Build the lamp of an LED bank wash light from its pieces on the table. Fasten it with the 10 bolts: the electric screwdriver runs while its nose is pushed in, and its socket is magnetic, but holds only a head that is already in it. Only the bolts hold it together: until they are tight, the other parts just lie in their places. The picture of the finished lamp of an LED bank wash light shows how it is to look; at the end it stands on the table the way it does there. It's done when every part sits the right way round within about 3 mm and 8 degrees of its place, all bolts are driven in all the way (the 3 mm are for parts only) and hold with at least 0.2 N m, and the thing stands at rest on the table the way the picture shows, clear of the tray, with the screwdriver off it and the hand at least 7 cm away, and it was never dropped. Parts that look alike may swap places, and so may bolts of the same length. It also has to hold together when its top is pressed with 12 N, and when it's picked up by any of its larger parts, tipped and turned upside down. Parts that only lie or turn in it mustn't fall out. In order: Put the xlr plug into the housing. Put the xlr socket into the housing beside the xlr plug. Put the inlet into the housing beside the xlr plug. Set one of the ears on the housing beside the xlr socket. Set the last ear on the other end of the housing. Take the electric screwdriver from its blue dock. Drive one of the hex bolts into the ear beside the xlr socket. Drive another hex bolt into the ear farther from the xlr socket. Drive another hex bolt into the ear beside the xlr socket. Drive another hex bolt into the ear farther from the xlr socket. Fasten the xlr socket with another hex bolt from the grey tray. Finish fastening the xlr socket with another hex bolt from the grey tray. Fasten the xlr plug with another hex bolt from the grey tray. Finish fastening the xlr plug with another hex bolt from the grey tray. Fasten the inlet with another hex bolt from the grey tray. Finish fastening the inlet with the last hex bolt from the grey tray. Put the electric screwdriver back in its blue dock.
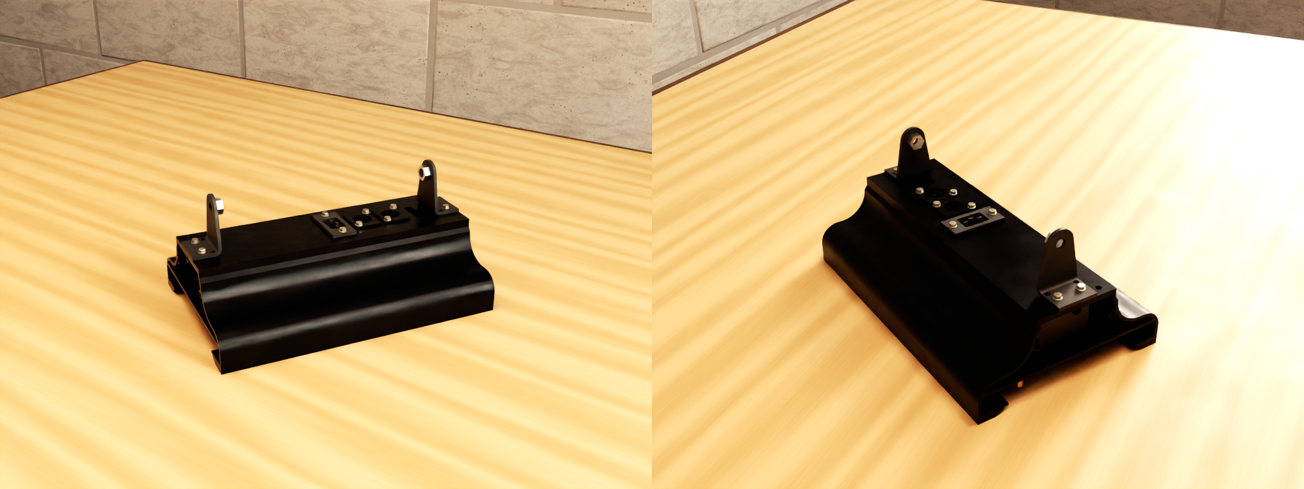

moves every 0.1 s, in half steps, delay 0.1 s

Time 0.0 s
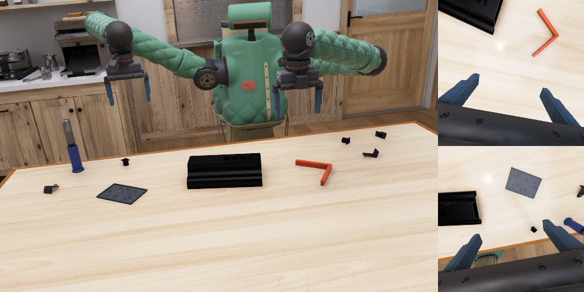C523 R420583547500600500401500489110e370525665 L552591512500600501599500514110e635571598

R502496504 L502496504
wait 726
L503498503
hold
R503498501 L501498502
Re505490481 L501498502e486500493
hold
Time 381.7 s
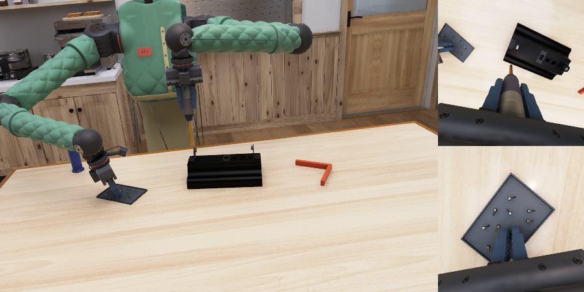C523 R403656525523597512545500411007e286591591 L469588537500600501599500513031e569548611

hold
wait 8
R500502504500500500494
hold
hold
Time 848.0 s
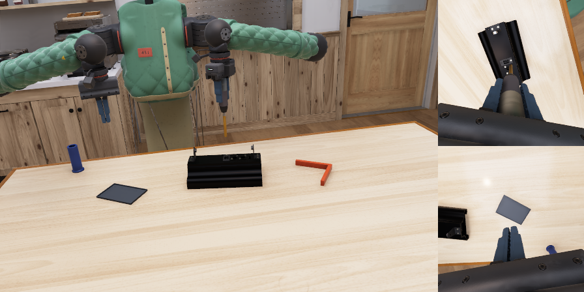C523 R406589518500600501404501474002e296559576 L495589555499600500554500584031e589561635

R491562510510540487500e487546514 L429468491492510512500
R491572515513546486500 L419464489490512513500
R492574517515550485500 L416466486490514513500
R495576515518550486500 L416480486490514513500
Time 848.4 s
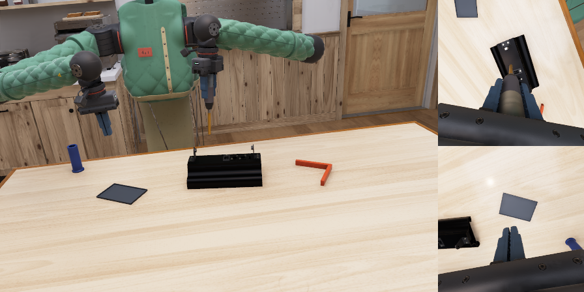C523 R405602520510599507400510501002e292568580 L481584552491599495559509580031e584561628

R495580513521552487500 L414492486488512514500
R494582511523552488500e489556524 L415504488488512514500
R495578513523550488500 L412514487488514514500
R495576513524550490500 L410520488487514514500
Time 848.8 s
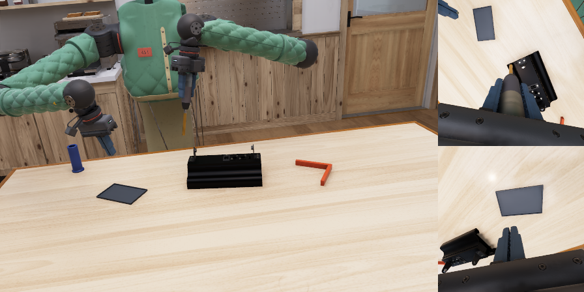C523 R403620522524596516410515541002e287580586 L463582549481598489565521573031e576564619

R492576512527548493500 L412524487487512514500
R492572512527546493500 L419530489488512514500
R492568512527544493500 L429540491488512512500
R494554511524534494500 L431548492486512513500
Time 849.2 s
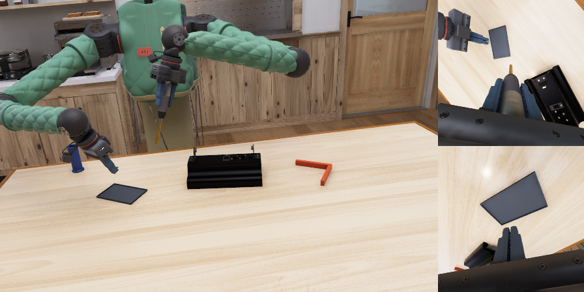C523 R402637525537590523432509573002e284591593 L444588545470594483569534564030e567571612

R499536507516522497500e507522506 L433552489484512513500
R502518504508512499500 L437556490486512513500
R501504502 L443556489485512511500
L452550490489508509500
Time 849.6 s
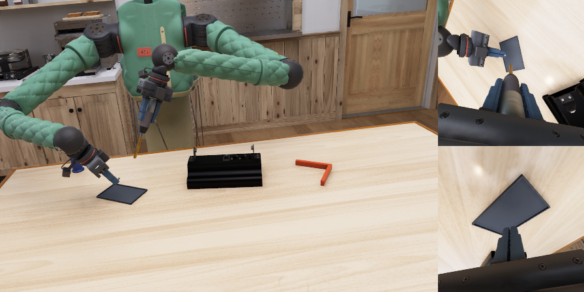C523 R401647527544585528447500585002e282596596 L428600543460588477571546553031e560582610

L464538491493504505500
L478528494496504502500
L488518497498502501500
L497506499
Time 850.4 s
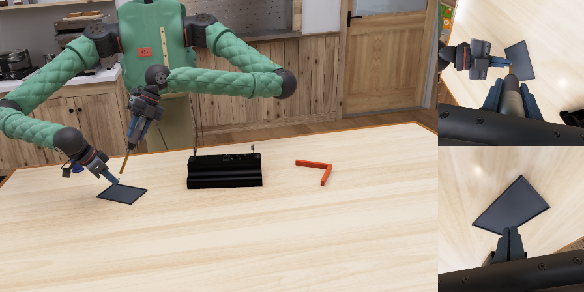C523 R401647527544585527448500585002e282596596 L419612540455585474572552546031e555590609

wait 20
L496498502503494501500
L488500497511482500500
L484504494516476497500
L488504497516474502500
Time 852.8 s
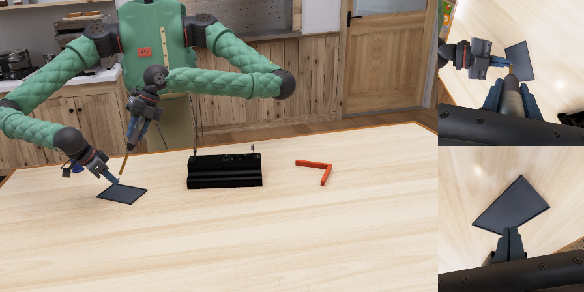C523 R401647527544585527448500585002e282596596 L417612539456586474568550553031e552590608

R501496502 L496504500514472507500
L501502502513470510500
L501500502510472509500
L499500503512472508500
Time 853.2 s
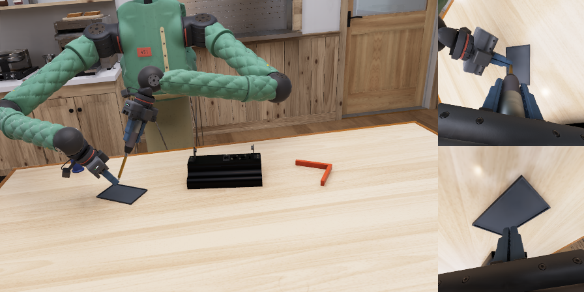C523 R401647527544585527448500585002e282596596 L415614538458588475553545571031e549593606

L499500503511478506500
R501496502 L501498502504490505500
L501496502501498502500
hold
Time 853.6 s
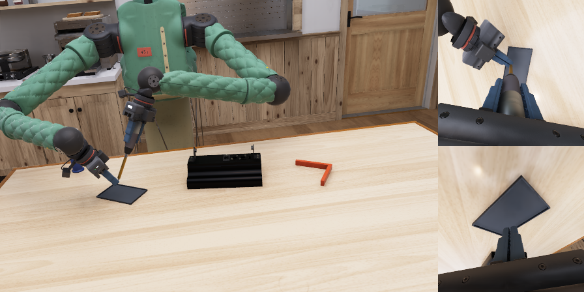C523 R400647527544585527448500585002e282596596 L415614538458587475539542582031e548595607

hold
hold
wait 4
L503498503
L506500504499500503500
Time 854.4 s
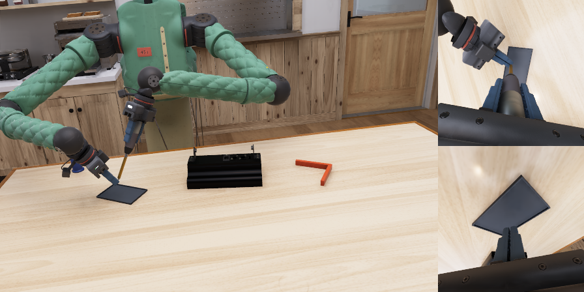C523 R400647527544586527448500585002e282596596 L415614538459588475540542582031e548595606

L505500507
L502496506500498500500
L499494503504494500500
L498494501506490504500
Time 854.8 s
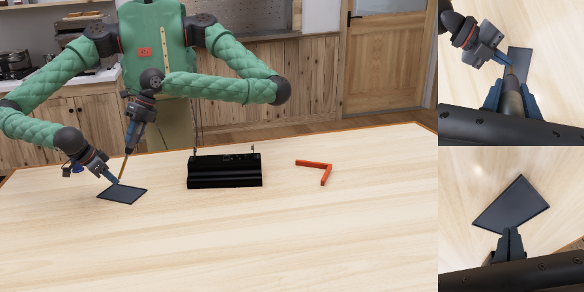C523 R401646527544585528447500585002e282596596 L415614538458587474538543582031e549596607

L500496500503498501500
L504496498495510498500
L505498502491518495500
L504500505491516495500
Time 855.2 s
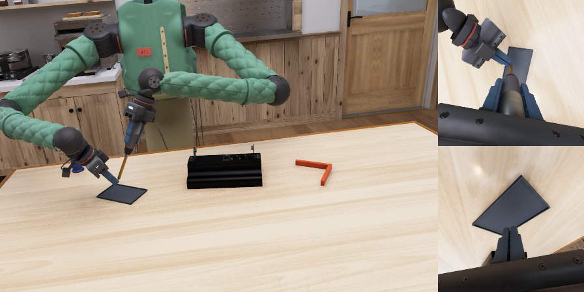C523 R400647527544585527448500585002e282596596 L415615537458587475538542582031e548595607

L502498504497502499500
L499496503505488502500
L499496503509482505500
L501496502509482505500
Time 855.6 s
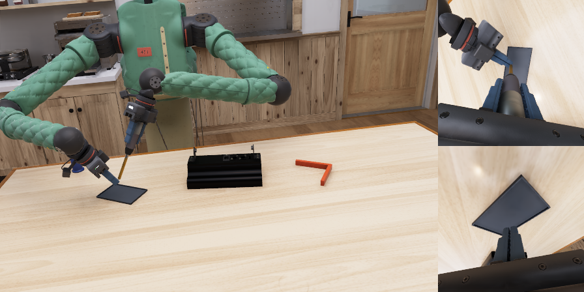C523 R401647527544585527448500585002e282596596 L415615538458587475540543581031e549595607

L501496502506488504500
hold
hold
hold
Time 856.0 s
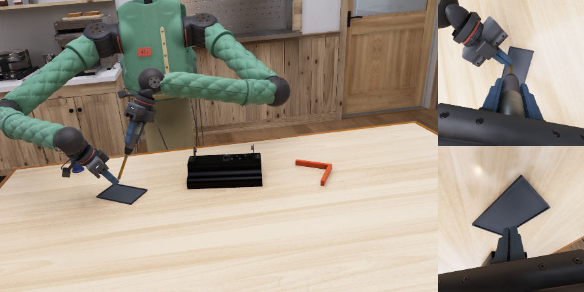C523 R400647527544585527448500585001e282596596 L415615537458587475532540586031e548596607

Le500490496
hold
hold
hold
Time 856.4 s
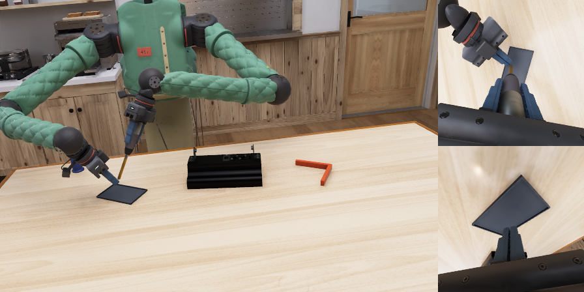C523 R400647527544585527448500585001e282596596 L415615538458587475532540586031e549595607

hold
hold
hold
hold
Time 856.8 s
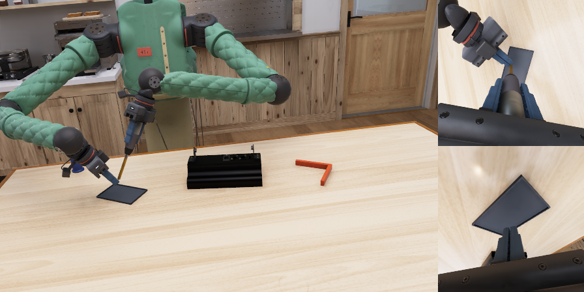C523 R400647527544585527448500585001e282596596 L415615538458587475532540586031e549595607

hold
hold
hold
hold
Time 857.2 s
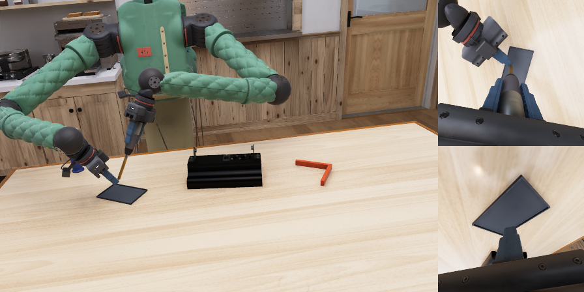C523 R400646527544585527448500585000e282596596 L415615537458587475532540586031e549595607

hold
hold
hold
R501498502501502502520
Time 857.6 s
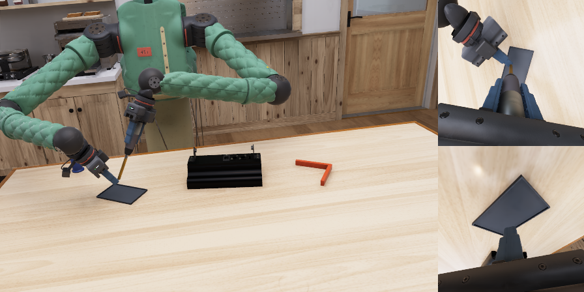C523 R400646527544585528448500585000e282596596 L415615537458587475532540586031e549595607

hold
R501498502498500501500
hold
R502496504500500500500
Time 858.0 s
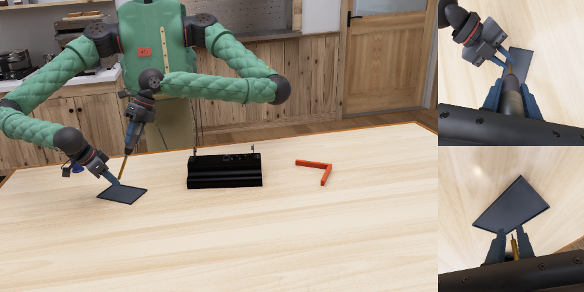C523 R400647527544586527448499585020e282596596 L415615538458587475532540586031e549595607

L504492505
R503498501 L509486505
L518470507499502498500
R501496502 L531456511500504496500
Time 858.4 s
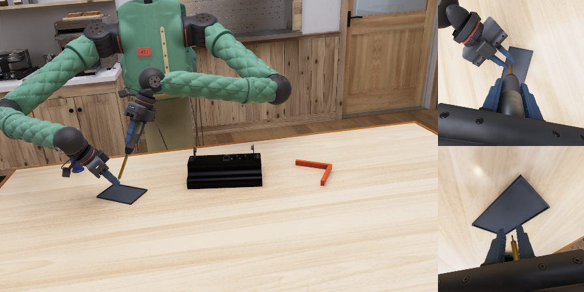C523 R401647527544586527448499585020e282596596 L416614538458587475532540586031e549594607

R500488506496496502500 L546444511501506493500
R502478514491490504500 L561438511502512488500
R502460525482482510500 L569434510502516484500
R502444536476472515500 L575434507501516482500
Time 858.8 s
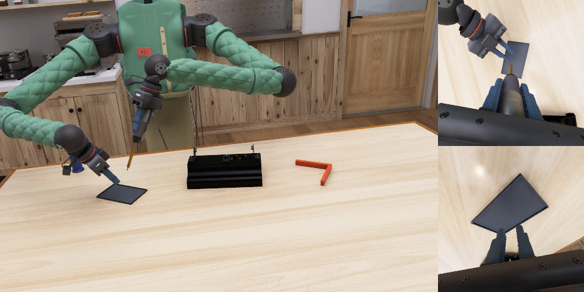C523 R401645528542587526445501584020e282595596 L425603540462590478539538584031e555586608

R500434541473466518500 L578438506503518481500
R498430546473464518500 L581448507504518483500
R498428546475462519500 L586458507504518483500
R500428546477460523500e512452473 L589470510504518483500
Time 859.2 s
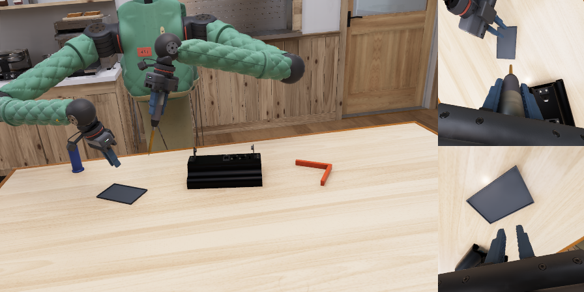C523 R400631536526595516426509567020e279586594 L442591541471594484554530579031e563574610

R502428545480460524500 L593476510505518485500
R501430543482462523500 L595478508505518485500
R500446535486470519500 L592486507506516484500
R499460522490480513500 L590498507506516484500
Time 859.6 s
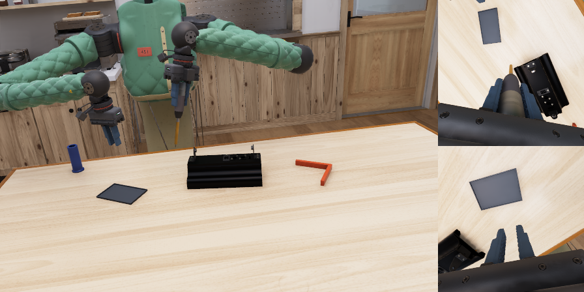C523 R400616545506600504409504541020e281575589 L462586543481598490568520571031e572567617

R499478513496490506500 L587512506505518485500
R500490506 L586522507507518486500
L582530509507516486500
L576534509505516487500
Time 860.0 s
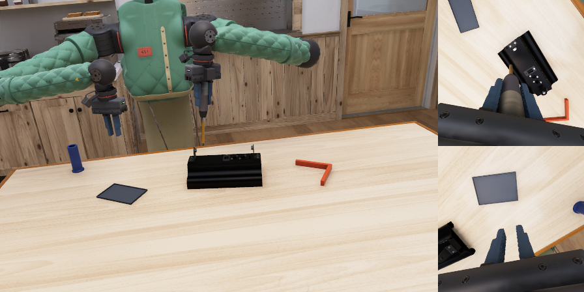C523 R400611548500600500405500532020e282572588 L482589544491600497578509562031e580564624

L558534508504512490500
L535534505504506494500
L514530503501504497500
L503518501
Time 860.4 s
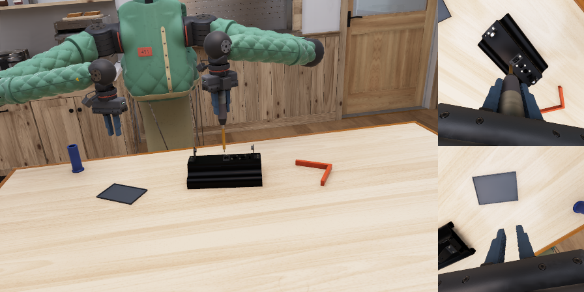C523 R400611548500600500405500532020e282572588 L495598546498600501583501555031e585565631

L499506503
hold
hold
hold
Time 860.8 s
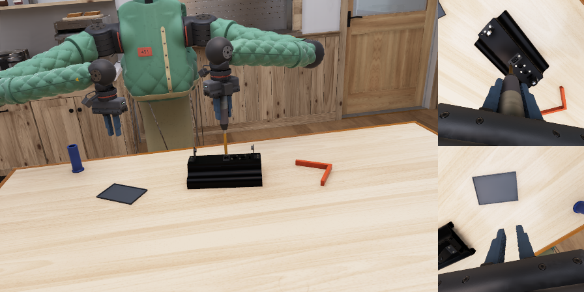C523 R400611548500600500405500532020e282572588 L496601546499600501584501554031e585567632

L498494501
hold
hold
hold
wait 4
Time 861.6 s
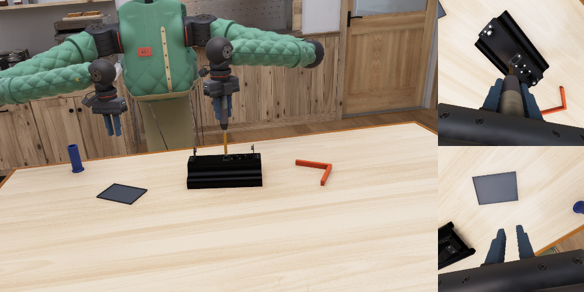C523 R400611548500600500405500532020e282572588 L496601546499600501584501554031e585567631

hold
hold
hold
hold
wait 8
